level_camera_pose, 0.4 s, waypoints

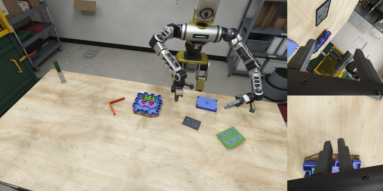R 227 859 820, 1 100 -1, 1 -1 -100, 11. L 561 852 747, -93 28 -22, -16 -88 -44, 70. Base. Camera 983, 0 71 71, 100 0 0
R557715455501600499501499400011 L640713437407528478484412456070 B500500500

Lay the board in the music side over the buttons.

L658722419430537438479407469070
